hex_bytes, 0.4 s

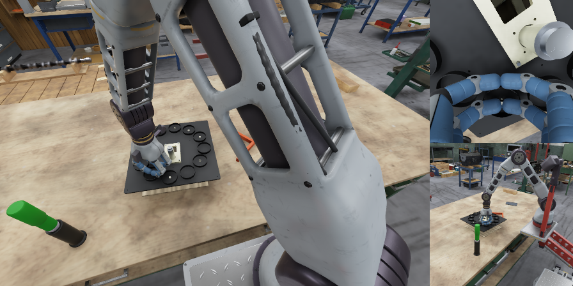R -204 525 350, -2 100 -4, 93 1 -36, 0, tips 18 -7 130, 18 6 129, -18 8 131, -18 -8 131. Base. Head -16 48. Camera 614, 0 74 67, 100 0 0

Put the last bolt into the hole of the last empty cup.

800800800800800800F938007C381180084480E80083E81B8007A9815800800800800800
